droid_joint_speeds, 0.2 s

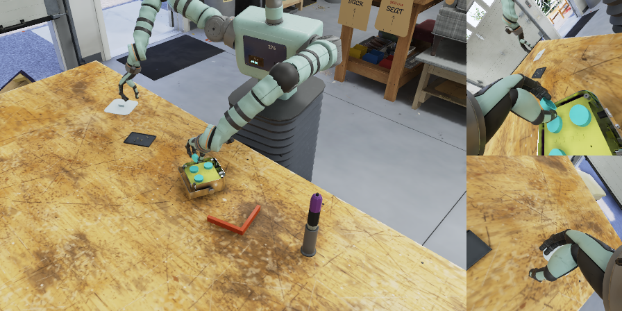R joints 29 116 -56 119 85 -50 121, 353 -510 114, 3 34 -94, 35 -88 -31, 40, tips 13 13 105, 20 66 105, 5 66 105. L joints 107 24 -128 68 3 50 58, 505 -39 92, -6 -16 -99, 24 96 -17, 23, tips 12 -20 104, 19 -52 104, 5 -59 105. Torso joints 228. Base. Camera 1424 748 1026, -65 -45 -61, -56 83 0

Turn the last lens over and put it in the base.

[0.00, 0.00, 0.00, 0.00, 0.00, 0.00, 0.00, 0.50, 0.000, 0.000, 0.000, 0.000, 0.000, 0.000, 0.000, 0.000, 0.000, 0.01, 0.00, 0.00, 0.00, 0.00, 0.01, 0.01, 0.90, 0.000, 0.000, 0.000, 0.000, 0.000, 0.000, 0.000, 0.000, 0.000, 0.000, 0.000, 0.000, 0.00]
